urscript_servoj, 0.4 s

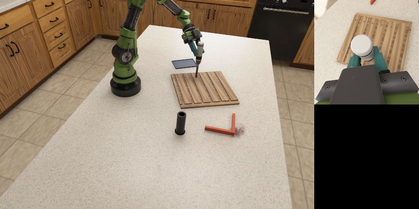R joints -51 20 3 110 -76 79 101, 356 209 175, 56 -47 -68, -64 -77 0, 33. Camera 465 -930 772, -22 72 -66, 95 30 1
servoj([-0.8867, 0.3437, 0.0483, 1.9136, -1.3288, 1.3792, 1.7546])
rq_move(166)

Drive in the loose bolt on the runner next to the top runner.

servoj([-0.8790, 0.3127, 0.0529, 1.9221, -1.3195, 1.3649, 1.7175])
rq_move(192)
